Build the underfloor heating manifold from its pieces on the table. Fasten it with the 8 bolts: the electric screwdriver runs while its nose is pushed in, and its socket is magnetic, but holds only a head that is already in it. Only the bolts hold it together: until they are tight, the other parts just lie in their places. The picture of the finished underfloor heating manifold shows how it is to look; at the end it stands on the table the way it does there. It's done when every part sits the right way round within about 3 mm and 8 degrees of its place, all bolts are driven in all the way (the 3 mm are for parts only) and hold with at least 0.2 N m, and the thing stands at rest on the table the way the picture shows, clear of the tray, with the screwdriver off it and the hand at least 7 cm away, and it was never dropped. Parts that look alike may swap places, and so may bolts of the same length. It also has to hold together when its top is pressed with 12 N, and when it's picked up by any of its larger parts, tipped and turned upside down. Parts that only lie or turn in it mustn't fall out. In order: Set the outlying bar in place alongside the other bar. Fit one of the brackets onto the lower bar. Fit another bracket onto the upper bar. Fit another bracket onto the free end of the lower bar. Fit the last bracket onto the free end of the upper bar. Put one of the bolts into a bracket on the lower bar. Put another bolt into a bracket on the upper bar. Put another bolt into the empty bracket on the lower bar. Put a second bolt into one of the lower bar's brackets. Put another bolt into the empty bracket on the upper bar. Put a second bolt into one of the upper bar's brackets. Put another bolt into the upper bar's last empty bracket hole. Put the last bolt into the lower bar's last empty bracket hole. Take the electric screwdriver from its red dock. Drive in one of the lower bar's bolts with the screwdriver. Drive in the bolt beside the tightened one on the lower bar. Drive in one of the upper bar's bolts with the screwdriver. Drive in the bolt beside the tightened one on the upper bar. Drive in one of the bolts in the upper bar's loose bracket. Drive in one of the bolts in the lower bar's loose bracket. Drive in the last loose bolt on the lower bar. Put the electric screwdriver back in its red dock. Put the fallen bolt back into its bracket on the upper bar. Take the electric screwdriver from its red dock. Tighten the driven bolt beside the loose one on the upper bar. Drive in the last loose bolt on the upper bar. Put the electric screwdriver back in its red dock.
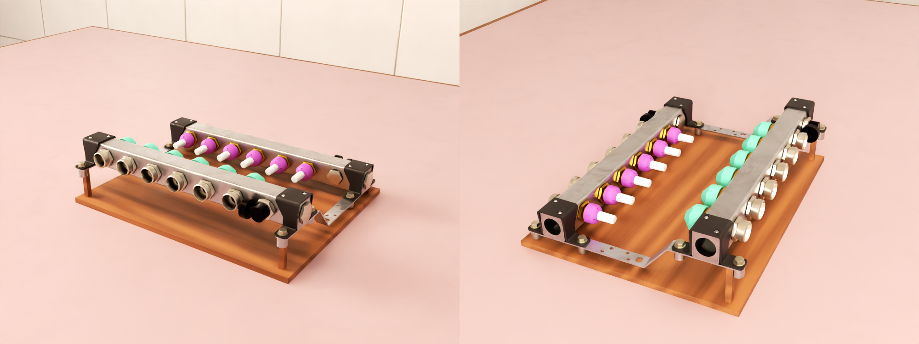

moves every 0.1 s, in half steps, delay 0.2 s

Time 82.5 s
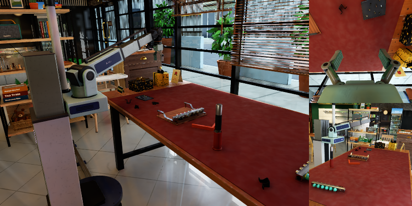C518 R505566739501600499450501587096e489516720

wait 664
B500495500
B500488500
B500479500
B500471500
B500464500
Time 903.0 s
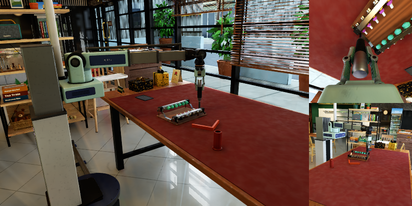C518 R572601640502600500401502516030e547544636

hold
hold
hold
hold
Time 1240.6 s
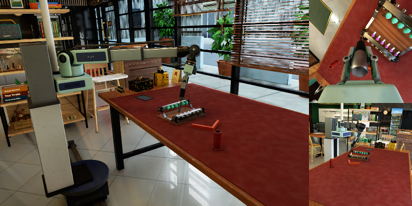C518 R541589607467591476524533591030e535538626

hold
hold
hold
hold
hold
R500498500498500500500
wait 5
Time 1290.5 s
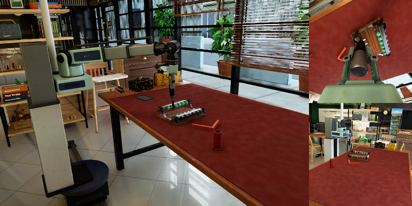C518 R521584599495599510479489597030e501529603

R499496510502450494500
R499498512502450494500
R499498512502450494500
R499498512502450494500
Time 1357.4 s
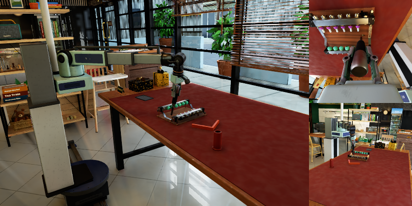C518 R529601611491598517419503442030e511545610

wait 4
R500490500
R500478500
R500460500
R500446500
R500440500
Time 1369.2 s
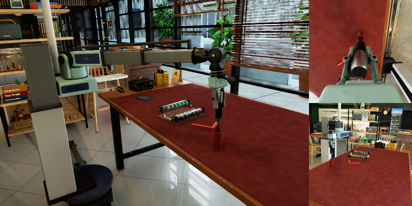C518 R572591513507599491410503456030e547535532

R498554500
R500540500
R498532502
R500522502
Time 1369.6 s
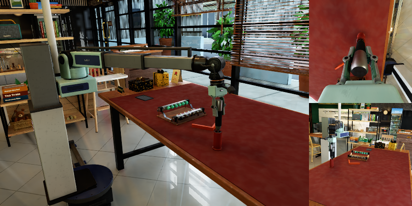C518 R571599513508599491410503456030e546542532

R500514500
R500508500
R500506500
hold
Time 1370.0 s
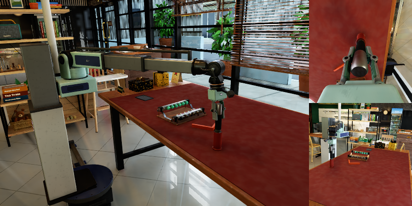C518 R571603513507599491410503456030e546546532

R500500500
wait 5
R500502500500500500517
hold
hold
hold
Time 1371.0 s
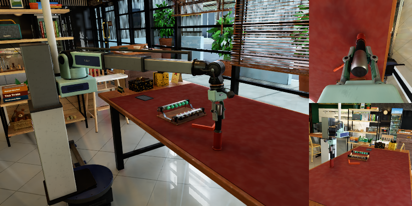C518 R571604514508599491410503456030e546547532

hold
hold
R500496500
R500490500
R498478502
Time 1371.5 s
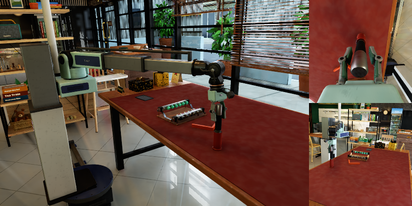C518 R571604513508599491410503456047e546547532

R498462504
R496446506
R496432506
R494426506
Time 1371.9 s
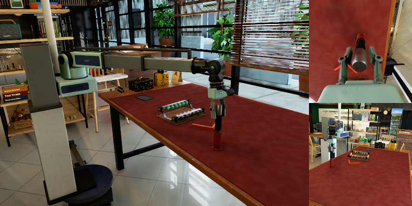C518 R571600514508599491410503456047e546544532

R496424506
R494430506
R496442506
R496454504
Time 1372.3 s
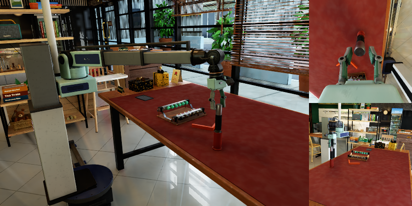C518 R570588515508599491410503456047e545534533

hold
hold
R500496500
hold
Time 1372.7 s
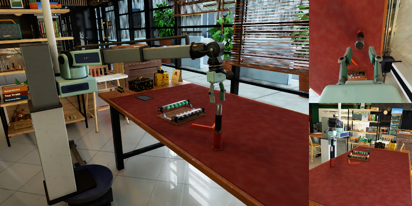C518 R570582515508599491410503456047e545527533

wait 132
R500498500
R500488502
R498474506
R489468519500502500500
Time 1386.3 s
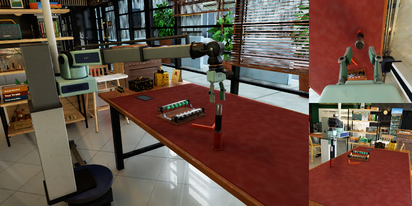C518 R570581515508599491410503456047e545527533

R479470539498506502467
R467486564498514504500
R458502585497524508500
R453518595495534512500
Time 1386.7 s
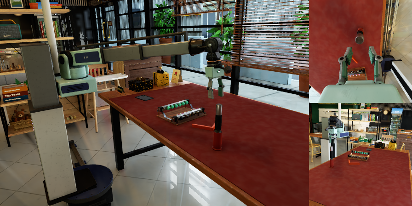C518 R568577519507599490409502458046e544523536

R451528597493540514500
R455534597493546514500
R455538597491548513500
R457540597489548513500
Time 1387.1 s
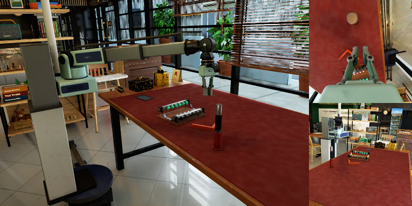C518 R560580535498599487403495478014e539526554

R455542595489548513500
R455544595487548513500
R456546591485548513500
R457546593485546511500
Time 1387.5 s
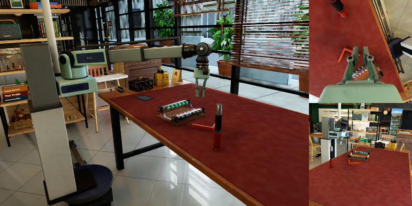C518 R554586549489598483401489501014e538530566

R457546593483546511500
R458546591481546511500
R457548593481546511500
R458546591479546509500
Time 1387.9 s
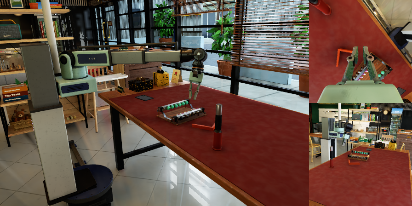C518 R547593563479595479405485527014e536538582

R455546593479546509500
R455546593477546508500
R455546593475544508500
R456548591475544508500
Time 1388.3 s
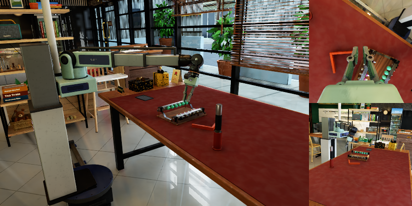C518 R540600578469592475416485552014e535547597

R456550591473544508500
R458552591474542506500
R458554591472542506500
R458556591470540506500
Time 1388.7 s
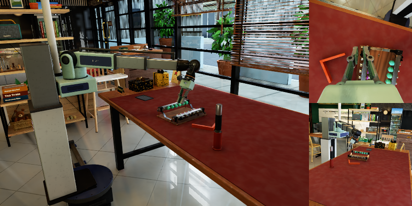C518 R532609594457586471434492574014e533558615

R458562591470540506500
R458568589472536504500
R458574585476532504500
R465576572482522503500
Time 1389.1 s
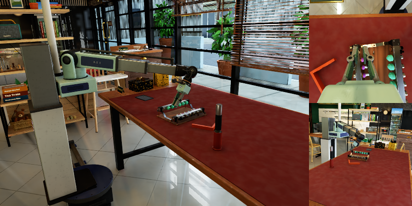C518 R526619609449579467451504587014e531570629

R476574552488514501500
R486568531
R493556516498504500500
R498540506
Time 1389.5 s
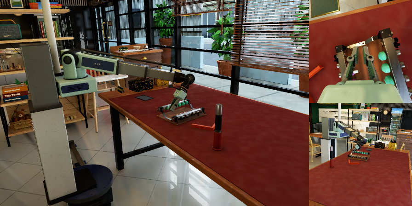C518 R522629618445576466460511591014e529579637

hold
hold
hold
hold
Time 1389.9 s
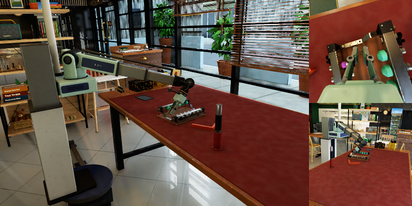C518 R521635619444576466461512591014e529586639

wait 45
R500506500
R500512500
R500514500
R500514500
R500512500
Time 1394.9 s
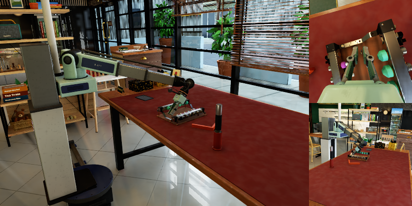C518 R521636619444576466461511591014e529586639

R500512500
R500510500
R500510500
R500508500
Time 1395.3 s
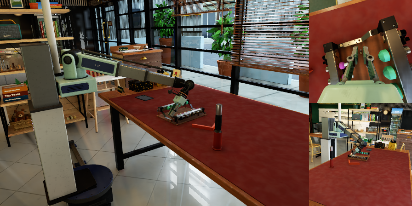C518 R521638619444576466461511591014e529588639

R500506500
hold
hold
hold
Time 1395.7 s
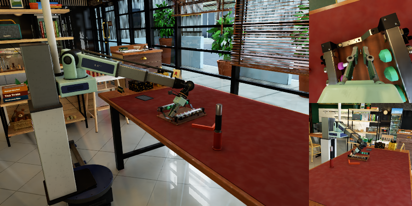C518 R521640619444576466461511591014e529590639

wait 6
R500502500500500500487
hold
hold
R500502500
hold
hold
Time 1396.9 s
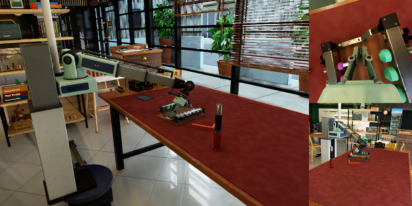C518 R521640619444576466461511591008e529590639

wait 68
R500496500
R500486500
R500466500
R498448500
R496444500510496499500
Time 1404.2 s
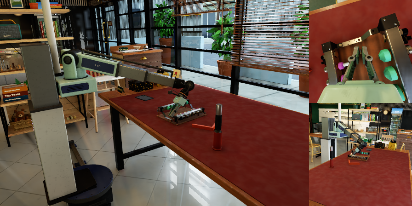C518 R521639619444576466461511591008e529589639

R494452498522490498500
R490466495534484496500
R490476495541480493500
R488484495543476491500
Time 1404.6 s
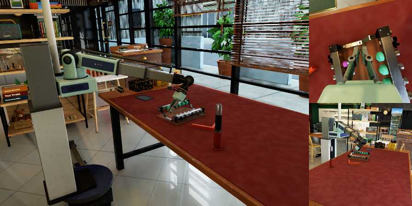C518 R520631619446578470458506591008e528581638

R488486495545476489500
R488488495543474489500
R488490493543474487500
R488490495543474487500
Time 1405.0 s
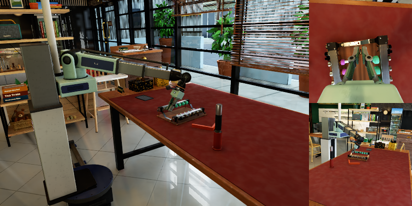C518 R519628618452586483447487584008e522575631

R488490495541474485500
R488490495541472483500
R488492495539472483500
R488492495539472481500
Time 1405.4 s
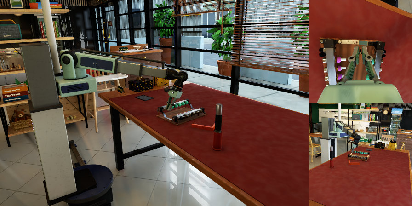C518 R517627617460592497434473570008e516570623

R488492497539472481500
R488494497540472479500
R488494497538472479500
R488494497536472476500
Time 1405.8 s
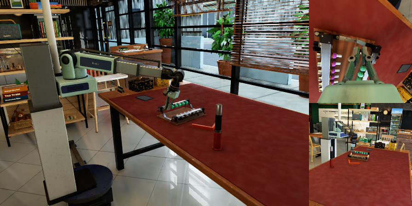C518 R515625617469594512421467552008e510568616

R488494497536472474500
R486496499536472472500
R486496499536472472500
R488496499534474472500
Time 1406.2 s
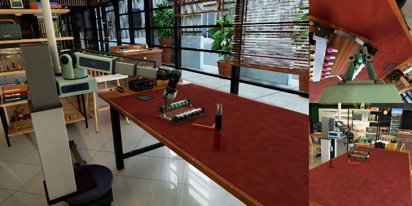C518 R513625616479593529409470530008e502567606

R488496499532474470500
R488496499532474470500
R486496499532474468500
R486498501530476466500
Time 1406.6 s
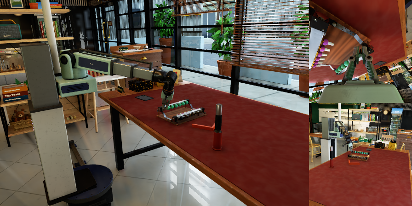C518 R511624616487590541403479514008e497568601

R484500503528476466500
R486512505524480472500
R487524507515486481500
R491534507509492489500
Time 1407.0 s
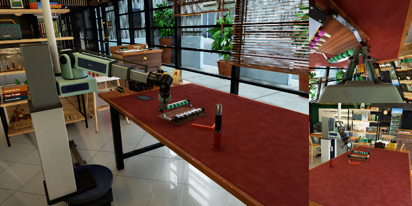C518 R508624617496583556400498496008e488572594

R495534508
R498526506
hold
hold
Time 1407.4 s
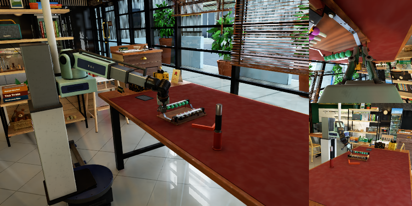C518 R507629618498581559400503493008e487576593

hold
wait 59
R500502500
R500504502502500498500
hold
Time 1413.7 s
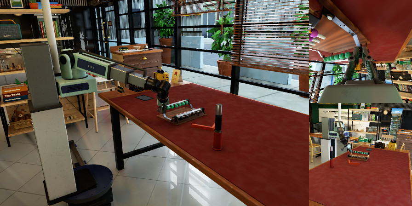C518 R507630618498581559400503493008e486578594

R500504502
R500504500
R500504500
R500504500
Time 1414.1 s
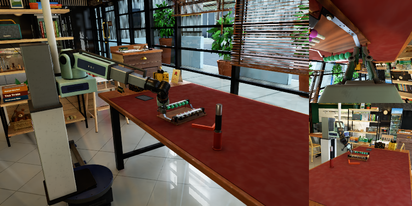C518 R507631618499580559400504493008e486578594

R500504500
R500504500
R500504500
R500504500
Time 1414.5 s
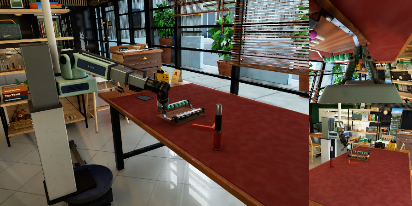C518 R507631618499580559400504493008e486579594

R500504500
hold
hold
hold
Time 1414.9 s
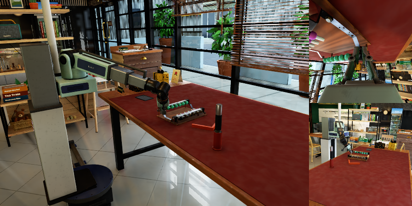C518 R507632618499580559400504493008e486579594

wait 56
R500500500500500500514
R500500500500500500505
hold
hold
hold
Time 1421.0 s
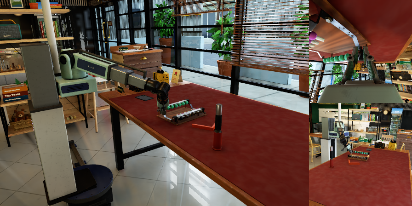C518 R507632618499580559400504493024e486580594

hold
hold
hold
hold
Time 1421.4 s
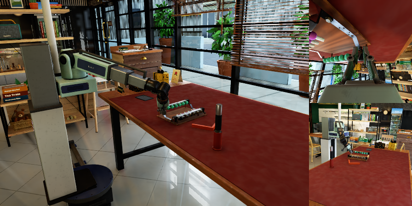C518 R507632618499580559400504493014e486580594

hold
hold
hold
hold
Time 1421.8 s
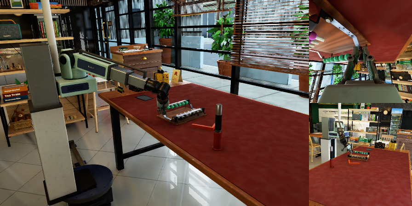C518 R507632618499580559400504493014e486580594

hold
hold
hold
hold
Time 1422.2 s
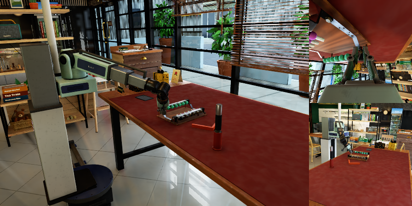C518 R507632618499580559400504493014e486580594

hold
hold
hold
hold
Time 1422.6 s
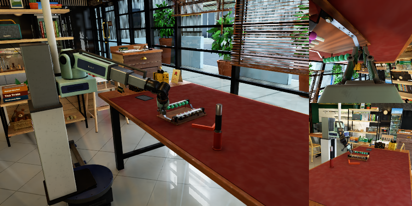C518 R507632618499580559400504493014e486580594

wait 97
R500492496
R500482494
R501466488
R503454482500500500533
R510440467498500500500
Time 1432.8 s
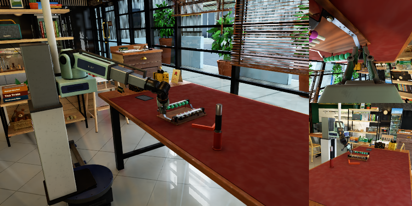C518 R507630617499580559400504493014e486577593

R522430447496500500500
R537424426492500499500
R551422407488500501500
R561426396484502501500
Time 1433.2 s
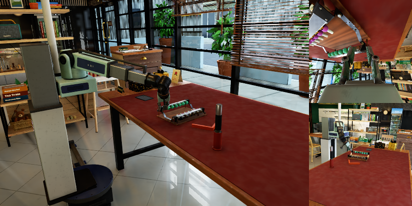C518 R509621612499581558400504493048e487571590

R568430388480502501500
R572436387478502500500
R574440385476502500500
R576444385476502500500
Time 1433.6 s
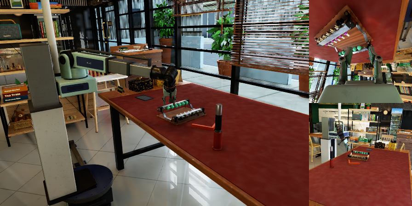C518 R519609596499586551400503493047e496559579

R576444385476500500500
R576446385476500500500
R574446383476502500500
R577446381476502500500
